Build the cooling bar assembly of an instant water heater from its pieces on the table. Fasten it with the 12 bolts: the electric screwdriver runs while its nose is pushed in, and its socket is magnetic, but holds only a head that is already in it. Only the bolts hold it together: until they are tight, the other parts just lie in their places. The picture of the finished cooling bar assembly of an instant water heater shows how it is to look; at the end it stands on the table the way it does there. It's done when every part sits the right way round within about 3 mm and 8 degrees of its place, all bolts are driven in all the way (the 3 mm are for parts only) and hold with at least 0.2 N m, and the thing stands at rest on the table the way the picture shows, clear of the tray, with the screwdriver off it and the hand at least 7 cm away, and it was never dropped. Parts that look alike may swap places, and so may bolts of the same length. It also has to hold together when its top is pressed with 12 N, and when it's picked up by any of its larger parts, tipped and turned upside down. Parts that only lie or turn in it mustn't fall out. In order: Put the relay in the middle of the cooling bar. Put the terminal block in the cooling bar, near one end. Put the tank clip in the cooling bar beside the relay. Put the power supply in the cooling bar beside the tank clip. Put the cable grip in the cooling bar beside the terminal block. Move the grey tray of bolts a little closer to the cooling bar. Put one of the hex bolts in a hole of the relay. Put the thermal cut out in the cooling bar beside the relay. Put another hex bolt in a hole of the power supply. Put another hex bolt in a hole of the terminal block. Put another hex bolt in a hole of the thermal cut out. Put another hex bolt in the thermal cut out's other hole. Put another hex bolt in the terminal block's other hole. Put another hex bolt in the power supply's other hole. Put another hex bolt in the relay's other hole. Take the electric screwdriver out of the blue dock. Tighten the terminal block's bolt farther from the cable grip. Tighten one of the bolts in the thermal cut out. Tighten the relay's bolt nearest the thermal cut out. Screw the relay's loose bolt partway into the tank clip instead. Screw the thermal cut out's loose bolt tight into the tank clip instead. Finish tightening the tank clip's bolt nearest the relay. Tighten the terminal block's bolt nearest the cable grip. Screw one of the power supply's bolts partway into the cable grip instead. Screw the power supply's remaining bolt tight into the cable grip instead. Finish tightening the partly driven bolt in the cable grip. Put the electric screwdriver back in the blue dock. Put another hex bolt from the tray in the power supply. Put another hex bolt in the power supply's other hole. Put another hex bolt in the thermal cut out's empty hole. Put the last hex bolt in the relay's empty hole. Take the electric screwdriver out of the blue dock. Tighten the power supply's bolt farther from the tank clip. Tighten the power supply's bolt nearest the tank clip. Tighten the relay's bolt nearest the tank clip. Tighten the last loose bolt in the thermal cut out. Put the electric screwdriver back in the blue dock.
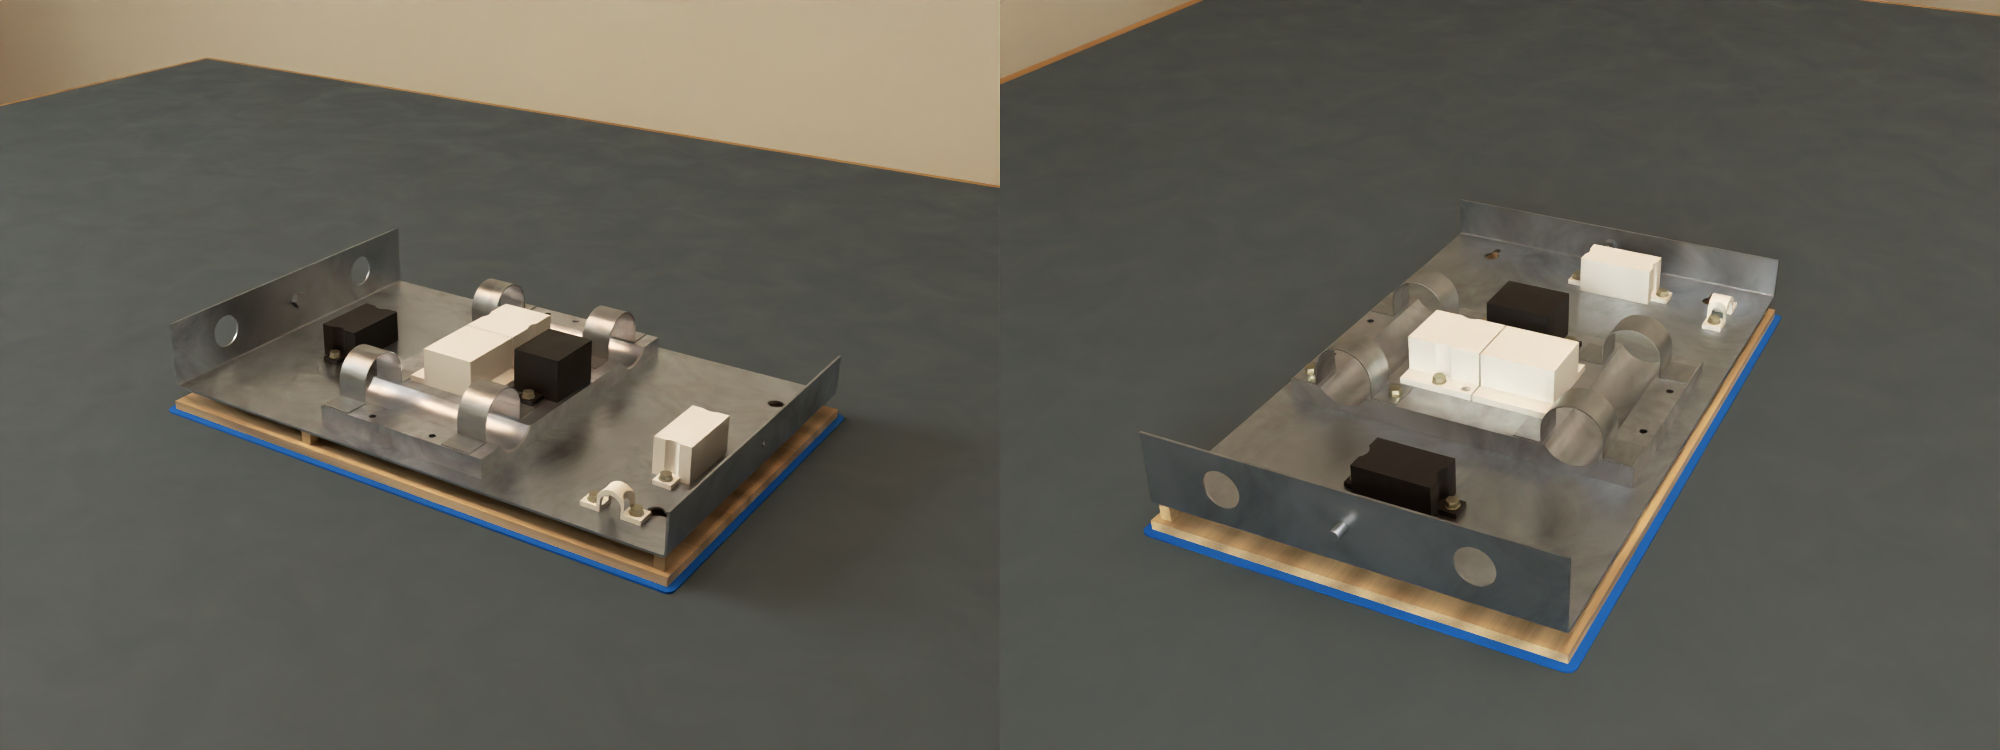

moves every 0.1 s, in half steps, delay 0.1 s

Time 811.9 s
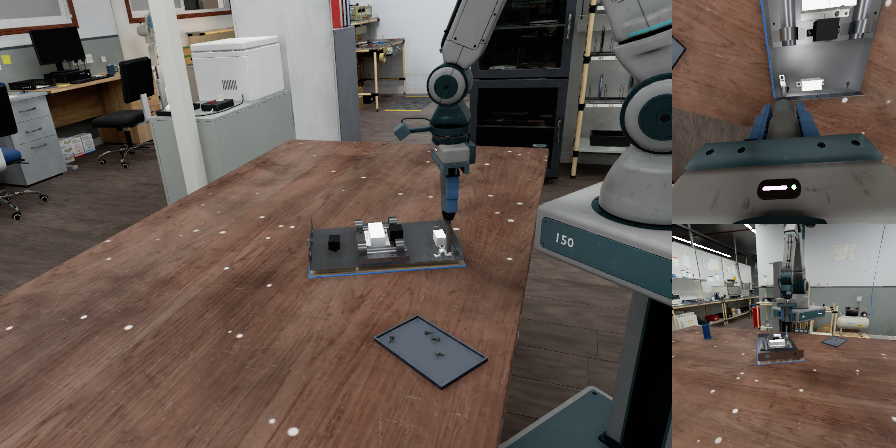C524 R546597476501600500499500600034e584462458

hold
hold
R500506498
hold
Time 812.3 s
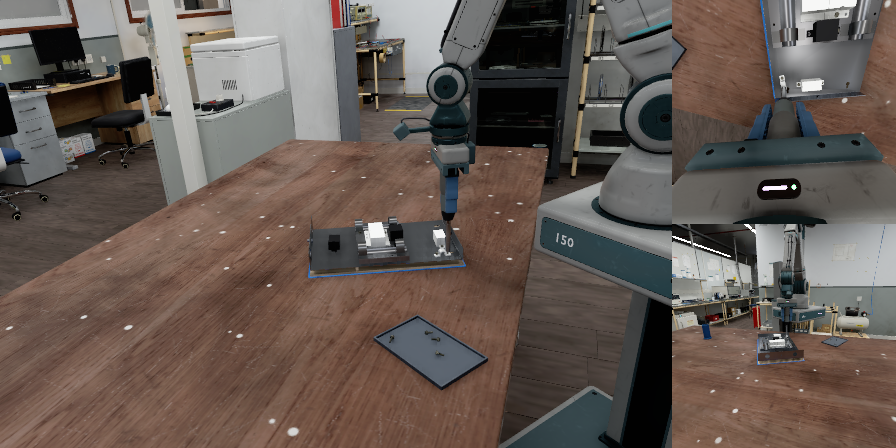C524 R546597476501600501499499600034e584462458

hold
R502506498
hold
R502506498
